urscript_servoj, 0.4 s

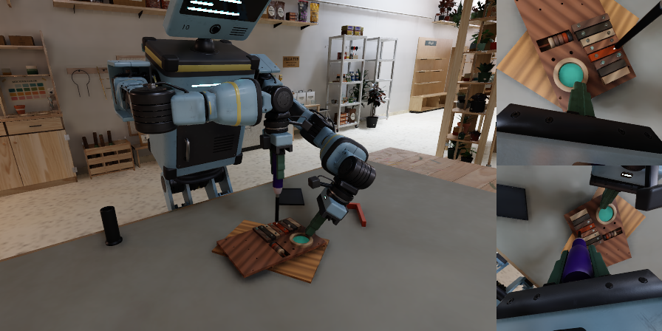R joints 105 9 -89 95 -96 90 14, 430 36 198, 0 2 -100, 95 -30 0, 34. L joints 78 12 -63 50 86 -89 -101, 533 72 44, -34 -41 -84, -76 64 -1, 0. Torso joints 456. Base. Camera 1022 -445 472, -80 51 -31, 55 83 -3
servoj([1.8306, 0.1502, -1.5457, 1.6529, -1.6691, 1.5645, 0.2361]) # right
rq_move(176) # right
servoj([1.3686, 0.2162, -1.0912, 0.8689, 1.5052, -1.5465, -1.7579]) # left
rq_move(255) # left
set_torso([0.456])
set_base([0.000, 0.000, 0.0000])

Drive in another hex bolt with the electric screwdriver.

servoj([1.8328, 0.1496, -1.5437, 1.6499, -1.6669, 1.5661, 0.2336]) # right
rq_move(208) # right
servoj([1.3633, 0.2104, -1.0990, 0.8541, 1.4962, -1.5411, -1.7615]) # left
